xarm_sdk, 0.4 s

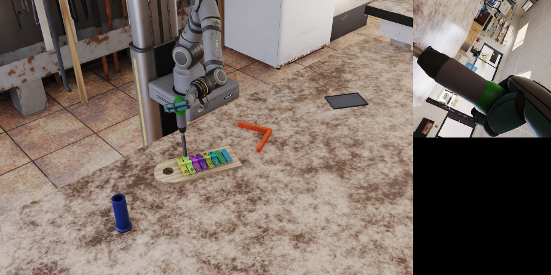R 376 -347 213, -46 -87 -19, 83 -50 25, 0, tips 12 37 101, 18 41 103, 4 36 101. Base. Camera 1393 -1051 967, -62 53 -58, 66 75 -3
arm.set_servo_cartesian([375.6, -346.9, 213.2, 128.0, 71.8, 8.6])
arm.set_gripper_position(0)
arm.move_thumb(12.1, 36.9, 100.9)
arm.move_index(17.5, 40.5, 103.1)
arm.move_middle(3.6, 36.1, 100.7)
base.move(0.0, 0.0, 0.0)

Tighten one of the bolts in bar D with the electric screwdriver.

arm.set_servo_cartesian([393.4, -350.9, 208.1, 135.5, 76.5, 16.3])
arm.move_thumb(17.1, 56.5, 91.5)
arm.move_index(15.5, 18.7, 89.2)
arm.move_middle(4.0, 34.8, 99.3)
